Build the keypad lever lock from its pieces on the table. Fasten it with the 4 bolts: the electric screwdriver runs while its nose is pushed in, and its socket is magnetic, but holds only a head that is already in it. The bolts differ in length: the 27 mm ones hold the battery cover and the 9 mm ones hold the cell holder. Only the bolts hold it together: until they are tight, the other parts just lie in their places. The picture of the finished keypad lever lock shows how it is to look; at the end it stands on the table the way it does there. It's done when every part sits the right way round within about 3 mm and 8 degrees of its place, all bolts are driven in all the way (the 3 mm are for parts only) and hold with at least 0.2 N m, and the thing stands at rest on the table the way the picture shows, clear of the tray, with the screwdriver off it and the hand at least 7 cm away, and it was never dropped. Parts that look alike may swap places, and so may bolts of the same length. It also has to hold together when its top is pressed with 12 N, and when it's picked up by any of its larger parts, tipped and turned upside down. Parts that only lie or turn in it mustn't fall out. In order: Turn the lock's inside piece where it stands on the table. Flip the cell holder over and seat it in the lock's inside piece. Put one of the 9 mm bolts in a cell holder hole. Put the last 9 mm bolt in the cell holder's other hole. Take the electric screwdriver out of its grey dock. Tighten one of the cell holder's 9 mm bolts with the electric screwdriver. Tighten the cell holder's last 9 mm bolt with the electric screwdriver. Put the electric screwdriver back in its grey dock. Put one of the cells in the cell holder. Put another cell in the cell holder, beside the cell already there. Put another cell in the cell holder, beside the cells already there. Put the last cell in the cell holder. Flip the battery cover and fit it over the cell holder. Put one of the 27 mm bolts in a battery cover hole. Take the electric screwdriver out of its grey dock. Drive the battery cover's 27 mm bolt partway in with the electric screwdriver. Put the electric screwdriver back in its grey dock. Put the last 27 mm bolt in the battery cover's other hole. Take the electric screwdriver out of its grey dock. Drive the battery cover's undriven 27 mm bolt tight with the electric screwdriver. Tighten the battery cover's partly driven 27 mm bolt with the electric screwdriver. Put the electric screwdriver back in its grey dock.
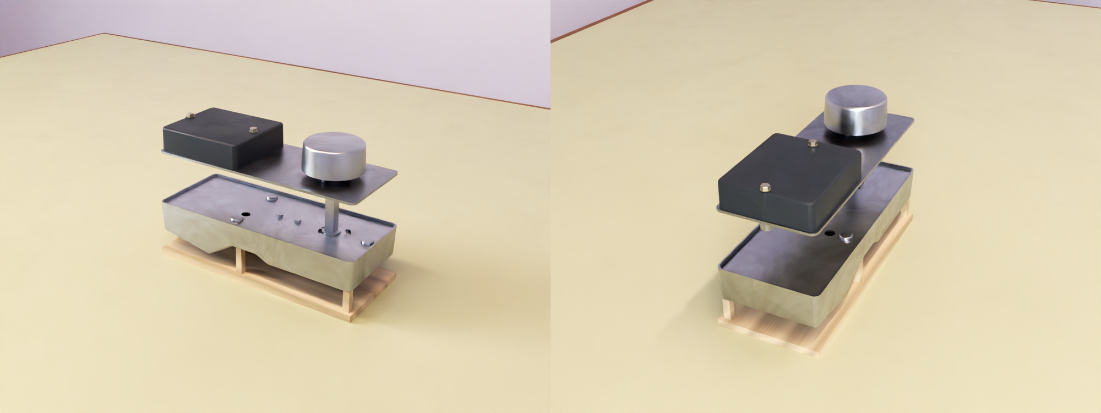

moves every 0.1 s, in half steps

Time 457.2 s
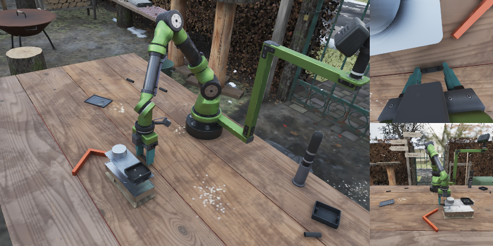C534 R476685459500600501434499575056e492570508

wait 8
R500498500500500500504
R500494500
R500488500500500500506
R500486500
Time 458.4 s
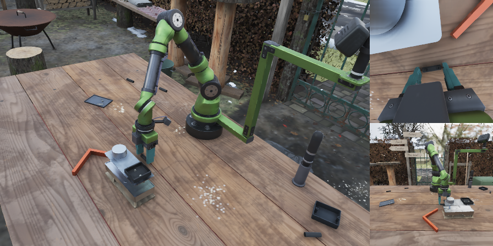C534 R476684459500600501434499575061e493569508

R500486500
R500492500
hold
hold
R500500500
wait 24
R500500500500500500460
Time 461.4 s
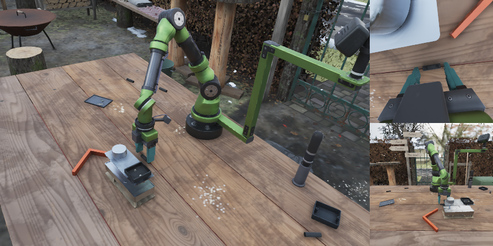C534 R476682459500600501434499575062e494568509

R500500500500500500460
R500500500500500500460
R500500500500500500460
R500500500500500500462
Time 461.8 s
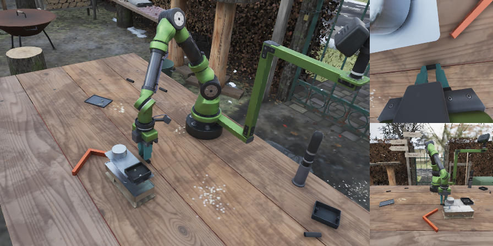C534 R476682459500600501434499575022e494568509

hold
hold
hold
hold
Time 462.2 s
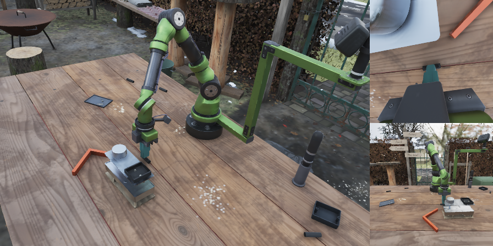C534 R476682459500600501434499575000e494568509

R497504497
R494510493
R496512495
R498510499
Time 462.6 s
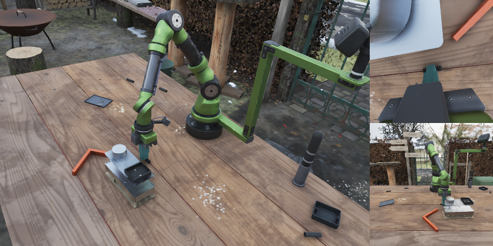C534 R475684458500600501434499575000e493570508

R503506503
R508504508
R511504511
R511504511
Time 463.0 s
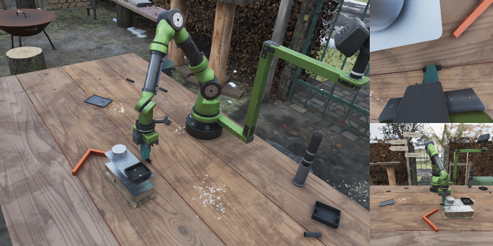C534 R477684459500600500434499575000e494569508

R511504511
R512504513
R514504513
R512504513e502498508
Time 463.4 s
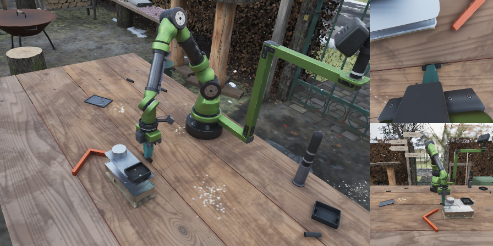C534 R479684461500600500434500575000e496568509

R511504511
R511504511500500500514
R508496508500500500507
R503488503502500499525
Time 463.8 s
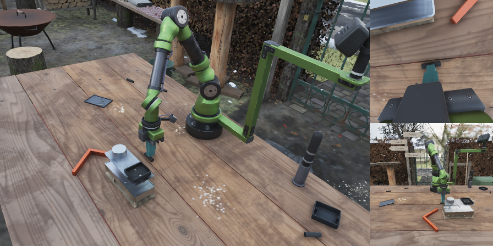C534 R481684463500600500434500575000e497567511

R498486499
R495490497500500500540
R495494497500500500534
R495496495500500500540
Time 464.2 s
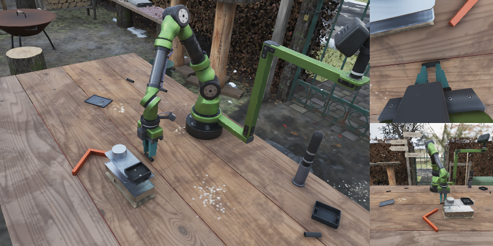C534 R480681463499600500434499575031e498566511

R496496495500500500539
R497496497
hold
hold
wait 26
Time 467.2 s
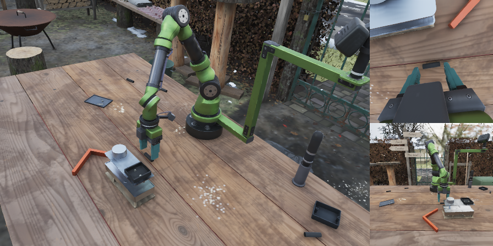C534 R480681462499600500434499575062e498566511

R499500498501500498500
R498504499508500490500
R497508497514500484500
R496512495518500481500
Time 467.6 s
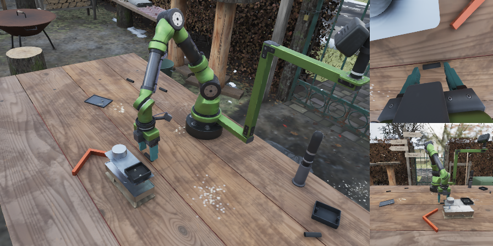C534 R479682461508599508434500575062e493569510

R497514497518500481500
R498516499511500489500
R498516501505500495500
hold
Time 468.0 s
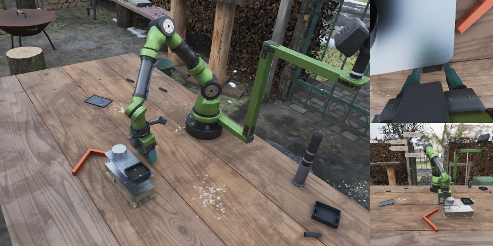C534 R479685461516598515434500575062e486575506

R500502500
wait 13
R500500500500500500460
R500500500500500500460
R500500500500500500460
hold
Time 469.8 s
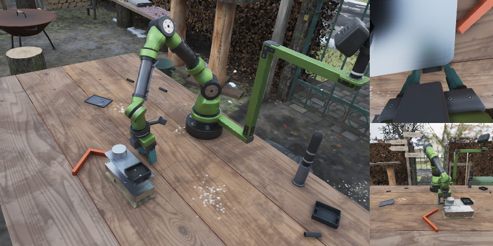C534 R479685461516598515434500575057e486575506

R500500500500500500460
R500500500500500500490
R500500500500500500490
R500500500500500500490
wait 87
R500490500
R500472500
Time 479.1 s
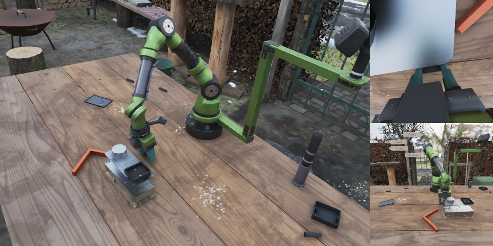C534 R479684461516598515434500575048e487575506

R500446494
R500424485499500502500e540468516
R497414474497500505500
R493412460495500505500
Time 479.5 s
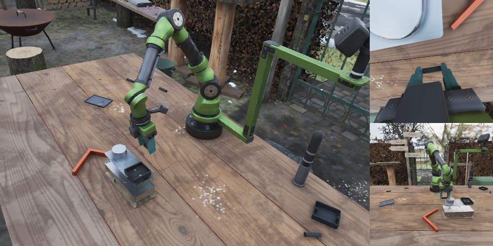C534 R479669458514598513434499575049e495568509

R493416444495500505500
R492426432495500505500
R490436420493500506500
R491448413493502506500
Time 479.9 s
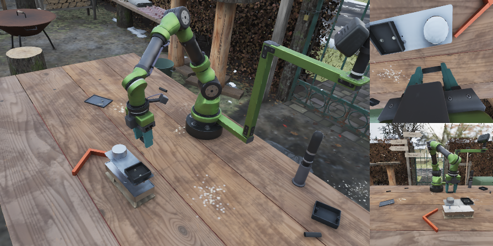C534 R477654446510599510434500575048e498567505

R491462407494502508500
R492476401492500508500e475532445
R490496403490500509500
R489518416491500511500
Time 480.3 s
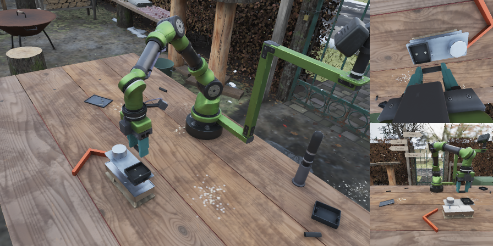C534 R475647423504600504434500576048e494573493

R492530440494500508500
R495532468495500505500
R497524488
hold
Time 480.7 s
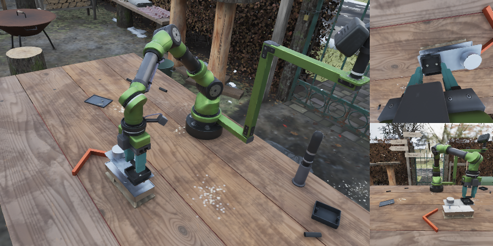C534 R474653414500600501435499576048e492577487

hold
hold
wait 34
R500502500
R498508499506500507500
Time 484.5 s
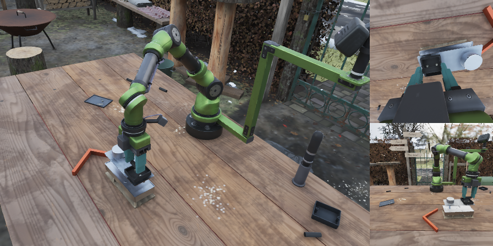C534 R474653414500600501435499576048e492577487

R495512497511500511500
R497514497510500508500
R499514498
R502512499498500499500
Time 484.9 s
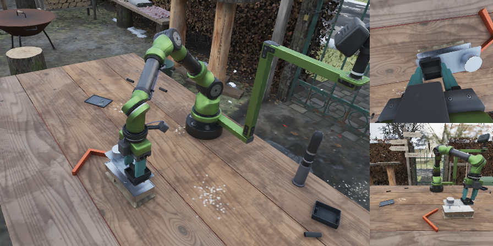C534 R473657414495600507435492575048e493579483

R504508499495500495500
R501506498492500494500
R500508500492500494500
R502510499495500495500
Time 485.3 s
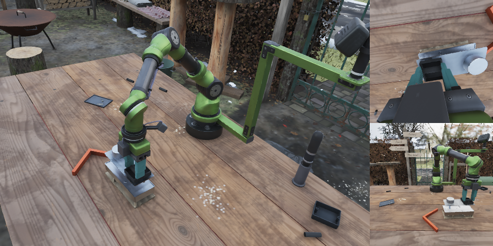C534 R473658414499600501435498576048e491579485

R500508500497500497500
hold
R500502500
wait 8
R500500500500500500514
R500500500500500500508
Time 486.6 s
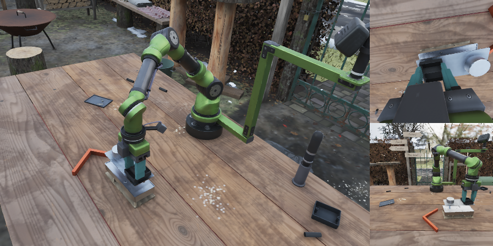C534 R473659414500600501435500576048e490579486

hold
hold
hold
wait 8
R500498500
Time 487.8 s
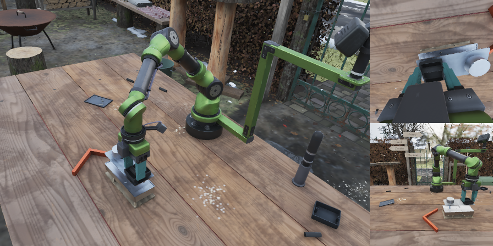C534 R473659414500600501435500576056e490579486

R500492500
R500484500
R500482500
R500484500
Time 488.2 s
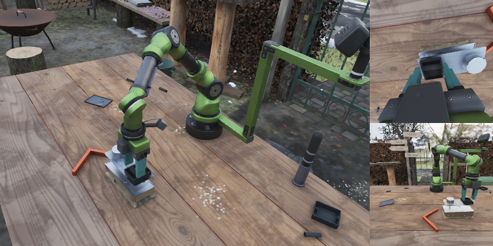C534 R473656414500600501435500576056e491578486

R500490500
hold
hold
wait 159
R500494506
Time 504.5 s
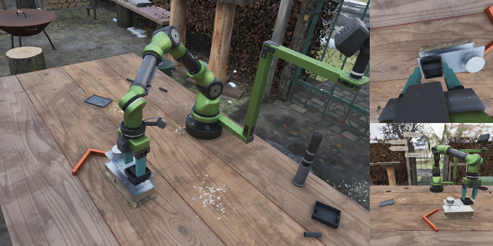C534 R473655414500600501435500576056e491578486

R498482517501498498500
R494474537503496497500e500486531
R488474563503496495500
R484478587505496495500
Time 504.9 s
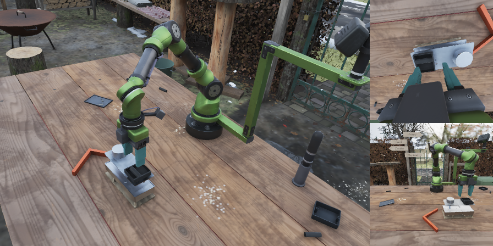C534 R472651422502600502433500574056e492574493

R483484598505496496500
R484488602503496497500
R482492602503496495500
R482494602505498495504
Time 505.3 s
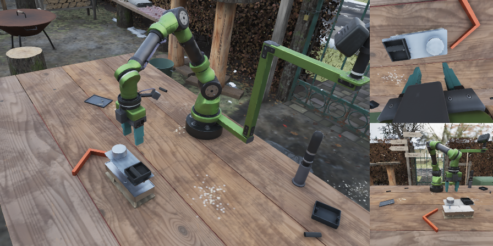C534 R469648441504600504431500572056e498566507

R482496602505498496500e536478548
R482498602505496496500
R484500602
R484500602503498497500
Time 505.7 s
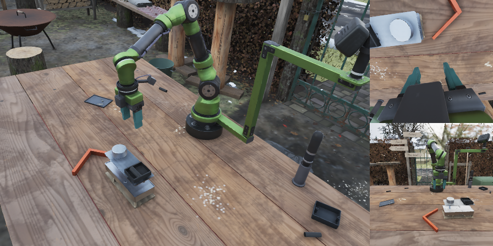C534 R464647466507600507429500571060e508561517

R482500600505498496500e545484506
R482502600505496496500
R482502602503496497503e534490497
R480504603503498497500
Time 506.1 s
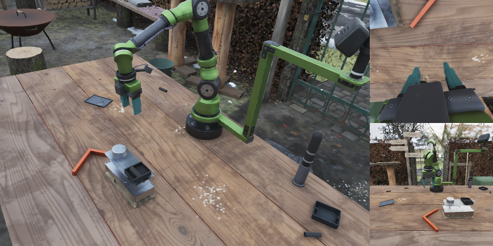C534 R460648488509599509428500569060e517558518

R484506600503498497500e515496500
R484506602505498496496
R484506600
R482506602504498499497e493502506
